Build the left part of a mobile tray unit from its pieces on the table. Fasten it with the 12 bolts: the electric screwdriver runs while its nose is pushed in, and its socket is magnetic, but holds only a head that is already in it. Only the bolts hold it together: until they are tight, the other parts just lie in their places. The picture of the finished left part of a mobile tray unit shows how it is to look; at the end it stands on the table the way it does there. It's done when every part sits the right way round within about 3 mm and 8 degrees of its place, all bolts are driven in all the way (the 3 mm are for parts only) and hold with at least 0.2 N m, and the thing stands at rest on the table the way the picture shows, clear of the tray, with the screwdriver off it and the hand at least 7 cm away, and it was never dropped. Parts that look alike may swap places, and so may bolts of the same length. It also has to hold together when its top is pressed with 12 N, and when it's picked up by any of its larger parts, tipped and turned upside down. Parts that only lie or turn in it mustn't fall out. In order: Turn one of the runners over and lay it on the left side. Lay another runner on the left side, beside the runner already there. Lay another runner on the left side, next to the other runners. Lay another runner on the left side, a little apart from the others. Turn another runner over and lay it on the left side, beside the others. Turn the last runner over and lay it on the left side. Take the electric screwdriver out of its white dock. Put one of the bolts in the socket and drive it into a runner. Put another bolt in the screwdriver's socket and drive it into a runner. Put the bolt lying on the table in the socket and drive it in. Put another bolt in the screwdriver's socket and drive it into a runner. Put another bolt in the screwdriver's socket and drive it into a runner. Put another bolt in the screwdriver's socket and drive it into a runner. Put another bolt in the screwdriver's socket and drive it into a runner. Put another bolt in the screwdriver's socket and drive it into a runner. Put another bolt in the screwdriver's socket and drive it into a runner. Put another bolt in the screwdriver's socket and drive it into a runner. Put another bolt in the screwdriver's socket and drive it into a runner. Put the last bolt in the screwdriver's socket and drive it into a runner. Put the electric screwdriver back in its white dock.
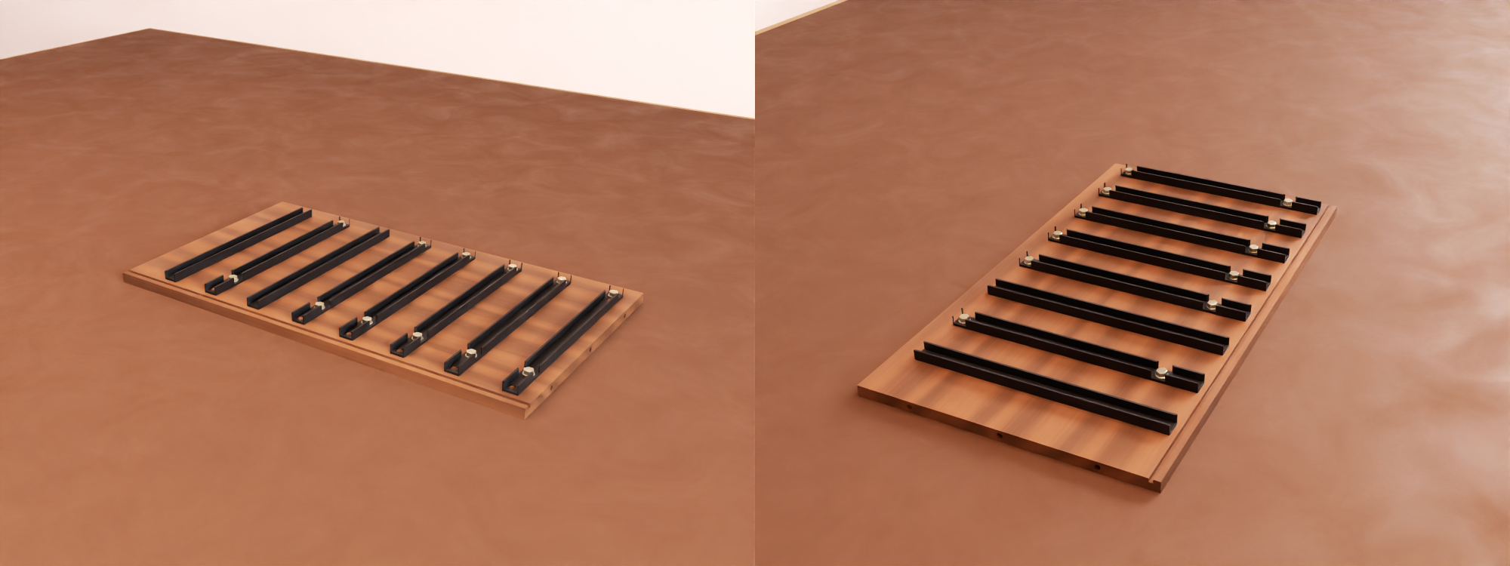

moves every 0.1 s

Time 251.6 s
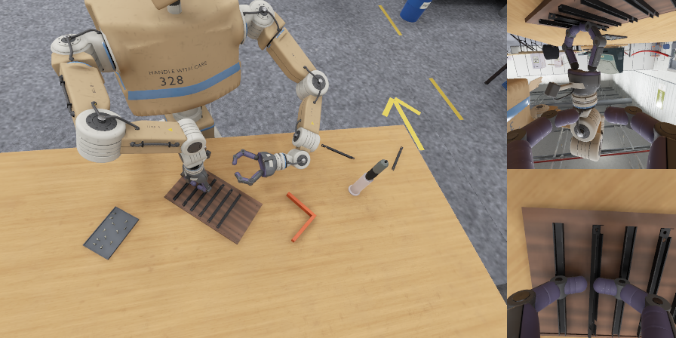C560 R478717349500600501586500449008t500486630i500511629e433621333 L509686352403500475525500403028t500522630i500478630e575656427

Rt500499500
Ri500502501
Ri500502501
hold
Ri500502501
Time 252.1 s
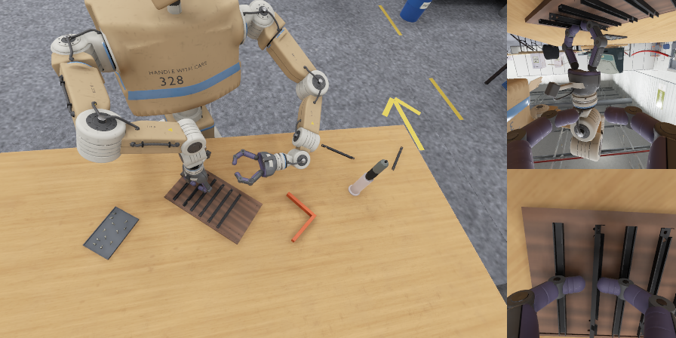C560 R478717349500600501586500449013t500485630i500514630e433621333 L509686352403500475525500403028t500522630i500478630e575656427

hold
R499498501i500501501
R499492501
R499483500
R499472501i500499500
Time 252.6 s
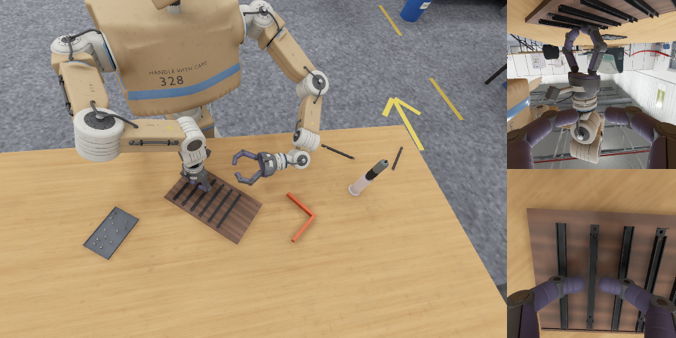C560 R478714349500600501586500450014t500485630i500515631e433619333 L509686352403500475525500403028t500522630i500478630e575656427

R499465503
R499468502
R499476500e499480503
R500486500
hold
